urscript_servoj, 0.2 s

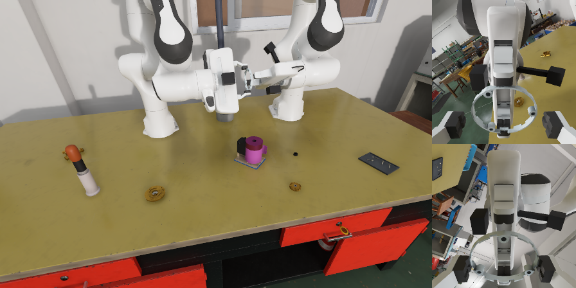R joints -16 -14 39 151 112 83 -80, 420 -20 350, 0 100 0, -50 0 87, 67. L joints 21 -10 4 149 110 74 8, 420 7 349, 0 -100 -1, -87 1 -50, 80. Camera 1067 -223 563, -82 12 -56, 18 98 -4
servoj([-0.2878, -0.2380, 0.6766, 2.6362, 1.9533, 1.4444, -1.3979]) # right
rq_move(42) # right
servoj([0.3648, -0.1701, 0.0774, 2.6045, 1.9188, 1.2969, 0.1410]) # left
rq_move(0) # left

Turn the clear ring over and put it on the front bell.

servoj([-0.2881, -0.2383, 0.6758, 2.6368, 1.9531, 1.4454, -1.3980]) # right
rq_move(73) # right
servoj([0.3732, -0.1693, 0.0877, 2.5991, 1.9379, 1.2808, 0.1404]) # left
